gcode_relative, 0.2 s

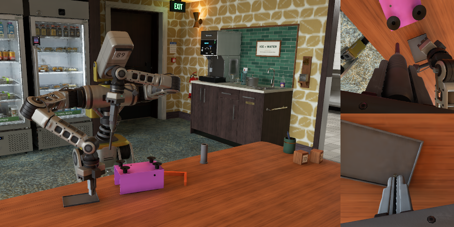R 424 -230 799, -1 0 -100, -30 96 1, 2. L 334 -89 1096, 0 -15 -99, 72 -68 10, 32. Base. Camera 1692 -629 1411, -83 52 -20, 53 85 2

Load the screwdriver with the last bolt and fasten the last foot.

T1 G91 G1 X-5.5 Y5.8 Z16.3 A0.9 B5.7 C-4.2 S0.1
T2 G91 G1 X0.0 Y0.0 Z0.0 A0.0 B0.0 C0.0 S22.1
